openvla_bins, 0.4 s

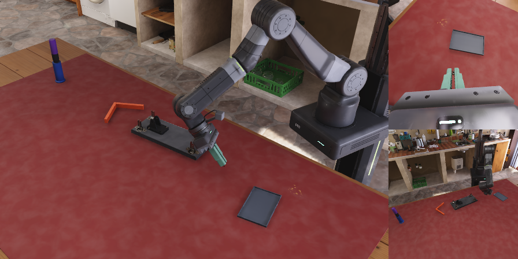R 91 104 1361, 55 80 23, -25 42 -87, 6. Base. Camera 971, 0 -81 -59

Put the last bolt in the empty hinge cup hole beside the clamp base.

87 91 176 127 88 157 0 128 128 128
